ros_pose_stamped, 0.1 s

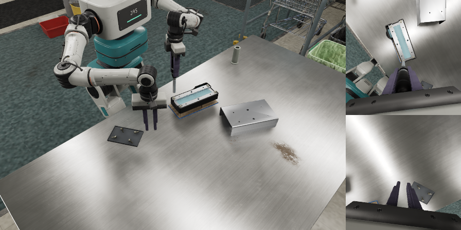R 520 -339 914, 0 0 -100, -74 -67 0, 22. L 434 -57 993, 0 0 -100, 82 -58 0, 31. Base. Camera 1042 -913 1745, -41 58 -70, 81 59 1
right_pose: {position: {x: 0.5196, y: -0.3388, z: 0.9143}, orientation: {x: -0.914, y: 0.405, z: -0.002, w: 0.001}}
right_gripper: {position: 0.0225}
left_pose: {position: {x: 0.4335, y: -0.0565, z: 0.9926}, orientation: {x: -0.888, y: -0.459, z: 0.001, w: 0.002}}
left_gripper: {position: 0.0307}
base: {forward: 0.0000, left: 0.0000, turn_left: 0.000}

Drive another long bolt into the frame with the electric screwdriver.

right_pose: {position: {x: 0.5194, y: -0.3388, z: 0.9143}, orientation: {x: -0.914, y: 0.405, z: -0.002, w: 0.001}}
left_pose: {position: {x: 0.4335, y: -0.0565, z: 0.9846}, orientation: {x: -0.888, y: -0.459, z: 0.001, w: 0.002}}
left_gripper: {position: 0.0136}
